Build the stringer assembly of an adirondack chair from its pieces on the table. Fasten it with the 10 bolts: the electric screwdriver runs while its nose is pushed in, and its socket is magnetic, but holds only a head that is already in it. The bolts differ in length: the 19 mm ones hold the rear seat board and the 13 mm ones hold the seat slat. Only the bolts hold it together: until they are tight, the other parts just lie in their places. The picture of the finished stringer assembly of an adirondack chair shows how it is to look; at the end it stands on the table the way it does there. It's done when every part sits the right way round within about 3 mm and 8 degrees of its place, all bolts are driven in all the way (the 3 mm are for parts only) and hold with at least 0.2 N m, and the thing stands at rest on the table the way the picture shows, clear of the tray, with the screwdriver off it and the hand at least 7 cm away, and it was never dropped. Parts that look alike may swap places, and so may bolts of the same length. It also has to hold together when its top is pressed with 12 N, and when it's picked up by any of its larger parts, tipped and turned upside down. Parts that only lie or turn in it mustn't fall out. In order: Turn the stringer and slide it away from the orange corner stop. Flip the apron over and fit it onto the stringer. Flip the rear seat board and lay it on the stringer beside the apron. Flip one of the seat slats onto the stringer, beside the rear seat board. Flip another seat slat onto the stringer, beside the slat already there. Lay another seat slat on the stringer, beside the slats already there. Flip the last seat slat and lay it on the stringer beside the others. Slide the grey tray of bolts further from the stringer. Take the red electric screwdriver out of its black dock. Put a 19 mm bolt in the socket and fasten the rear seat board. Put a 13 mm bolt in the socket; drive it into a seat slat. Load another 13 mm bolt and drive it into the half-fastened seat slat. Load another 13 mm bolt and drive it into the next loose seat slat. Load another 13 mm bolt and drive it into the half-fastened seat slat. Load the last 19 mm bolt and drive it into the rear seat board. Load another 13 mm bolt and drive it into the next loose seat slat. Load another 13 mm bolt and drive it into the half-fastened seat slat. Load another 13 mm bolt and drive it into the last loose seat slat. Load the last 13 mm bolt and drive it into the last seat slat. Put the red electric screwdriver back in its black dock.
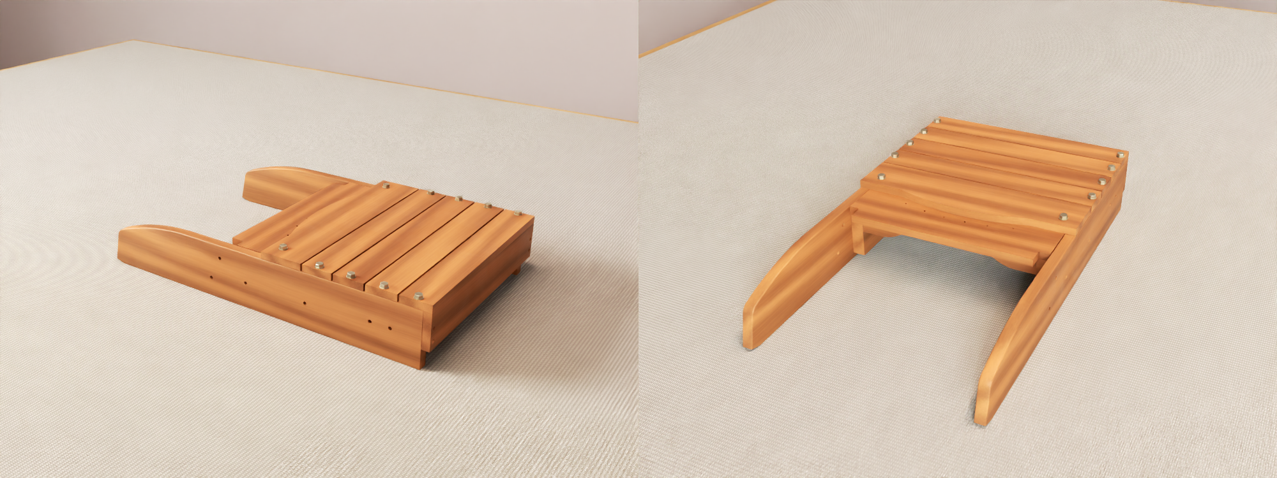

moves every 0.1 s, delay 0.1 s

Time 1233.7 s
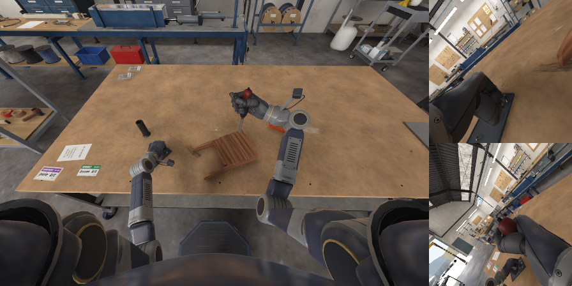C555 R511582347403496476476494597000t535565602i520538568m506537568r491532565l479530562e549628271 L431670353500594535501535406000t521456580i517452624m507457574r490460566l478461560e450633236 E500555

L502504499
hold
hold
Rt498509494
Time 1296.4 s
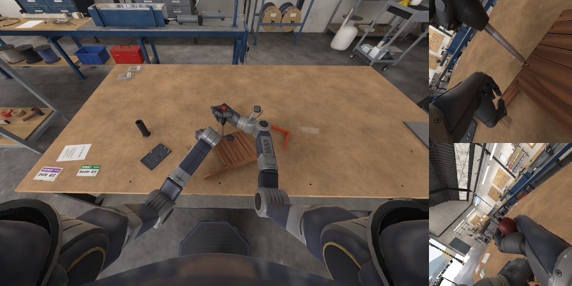C555 R494613366403497476476494597000t535565602i520538568m505537568r491532564l479530562e547625275 L486662359483599498514500401001t517465606i518441608m506456574r490460566l479461560e453627271 E500555

hold
Rm500506488e495498502
hold
hold
hold
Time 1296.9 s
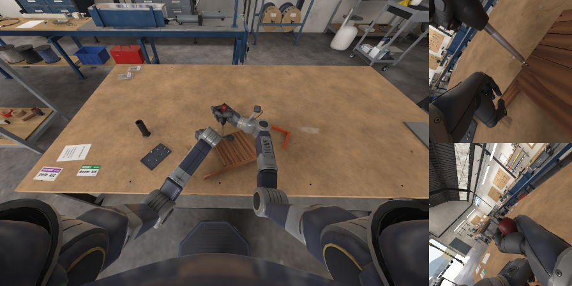C555 R494613366403496476476494597000t535565602i520538568m505537568r491532564l479530562e545625275 L485662359483599498514500401001t517465606i518441608m506456574r490460566l479461560e453627270 E500555

hold
Rr500509489
Rm501506488
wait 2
Rr499509489
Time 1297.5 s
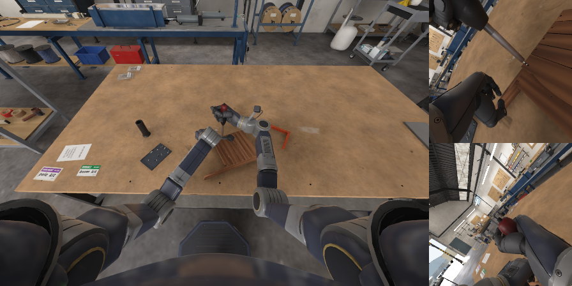C555 R494613366403496476476494597000t535565602i520538568m506537568r491532564l479530562e545625275 L486662359483599498514500401001t517465606i518441608m506456574r490460566l479461560e453627270 E500555

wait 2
R500499498m500506488
R500499497
Rt499506496
R500499498
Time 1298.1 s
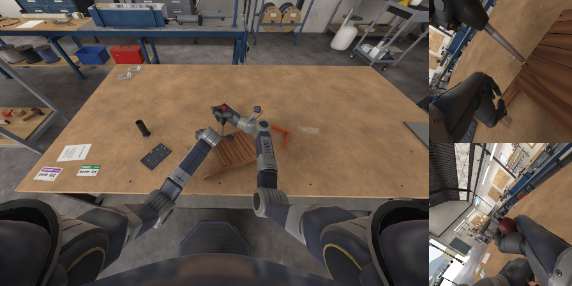C555 R494613366403496476476494597000t535565602i520538568m506537568r491532564l479530562e545625275 L486662359483599498514500401001t517465606i518441608m506456574r490460566l479461560e453627270 E500555

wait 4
Ri502508487m499506488
hold
hold
hold
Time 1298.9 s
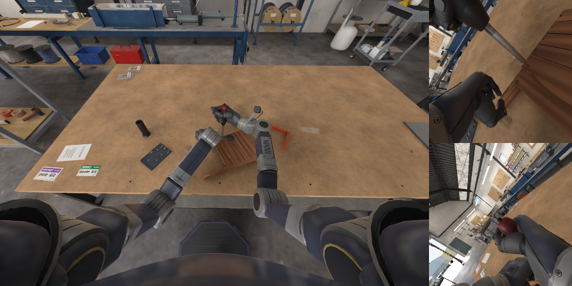C555 R494613365403496476476494597000t535565602i520538568m505537568r491532564l479530562e546625275 L486662359483599498514500401001t517465606i518441608m506456574r490460566l479461560e453627271 E500555

hold
Ri501508487r498509489
Rm500506488
hold
hold
Rr499509489
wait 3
Rm501506488
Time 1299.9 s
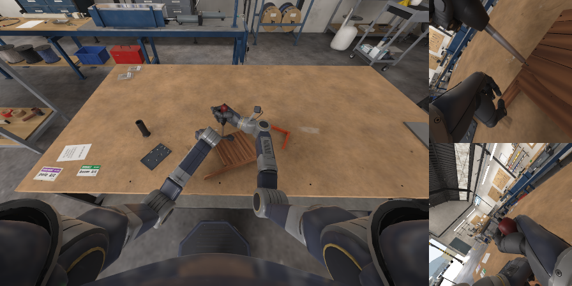C555 R494613365403496476476494597000t535565602i520538568m505537568r491532564l479530562e545625275 L486662359483599498514500401001t517465606i518441608m506456574r490460566l479461560e453627271 E500555

R500500498l499509487
hold
R500501499
R500501499r500509489
R500501499l500509487
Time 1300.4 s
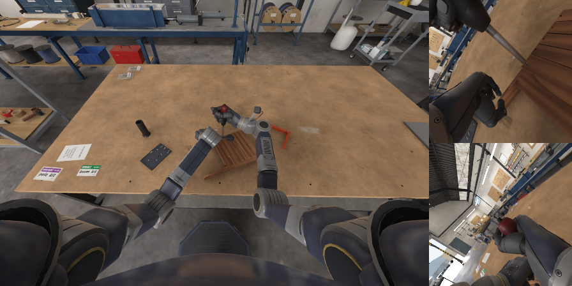C555 R494614365403496476476494597000t535565602i520538568m506537568r491532564l478530562e546625275 L486662359483599498514500401001t517465606i518441608m506456574r490460566l479461560e453627271 E500555

Rm500506488
hold
hold
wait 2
Rr499509489
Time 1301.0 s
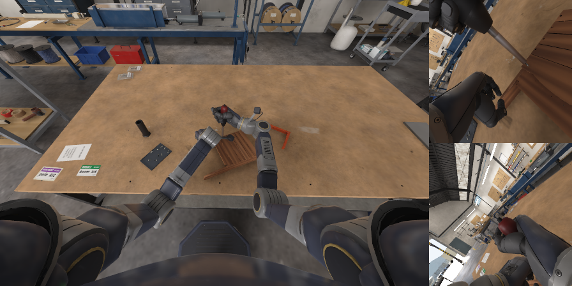C555 R494615365403496476476494597000t535565602i520538568m506537568r491532564l479530562e546625275 L486662359483599498514500401001t517465606i518441608m506456574r490460566l479461560e453627271 E500555

hold
R500500499
R500501499m499506488
R500501500
R500501500
R501501499
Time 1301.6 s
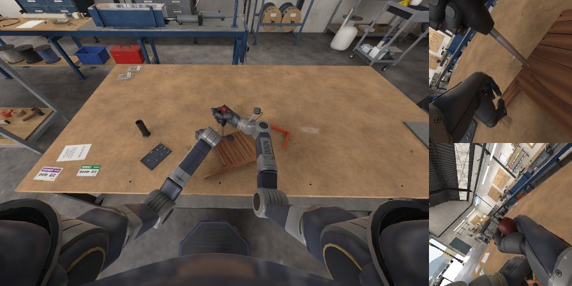C555 R494615366403496476476494597000t535565602i520538568m505537568r491532564l479530562e546625275 L486662359483599498514500401001t517465606i518441608m506456574r490460566l479461560e453627271 E500555

R500501498
R500501499
Rm500506488r498509489
hold
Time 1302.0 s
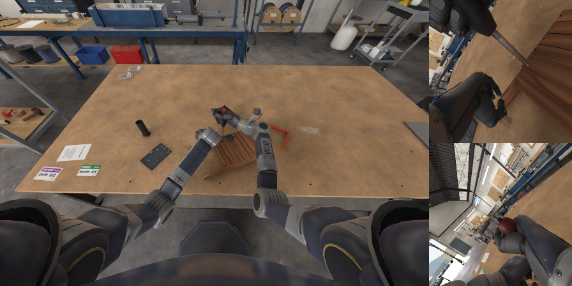C555 R494616366403496476476495597000t535565602i520538568m505537568r491532564l479530562e546625275 L486662359483599498514500401001t517465606i518441608m506456574r490460566l479461560e453627271 E500555

hold
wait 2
R500500498
R499501498
R499502498r499509489
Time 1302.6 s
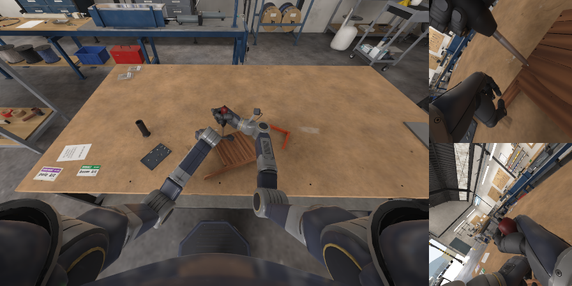C555 R494616366403496476476495597000t535565602i520538568m505537568r490532564l479530562e546625275 L486662359483599498514500401001t517465606i518441608m506456574r490460566l479461560e453627271 E500555

R499502498m501506488
R499502498
R500503499
R500504499r500509490
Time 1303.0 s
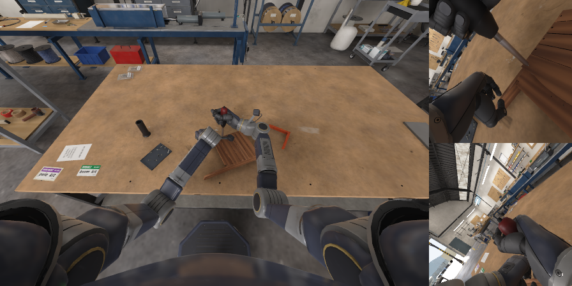C555 R494617365403497476476494597000t535565602i520538568m506537568r491532564l479530562e546626275 L486662359483599498514500401001t517465606i518441608m506456574r490460566l479461560e453627271 E500555

R500504499
R500504499m500506488
R500504499
R500504499
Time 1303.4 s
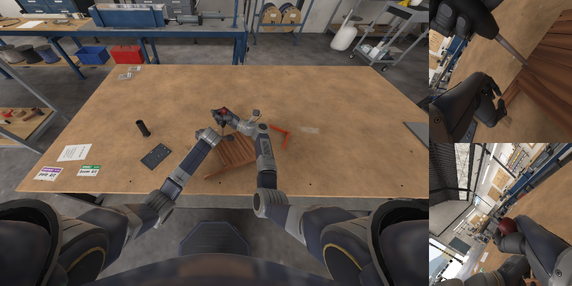C555 R494618366403497476476494597000t535565602i520538568m506537568r491532564l479530562e546626275 L486662360483599498514500401001t517465606i518441608m506456574r490460566l479461560e453627271 E500555

R501504499r499509489
R501504499
Rm499506488
hold
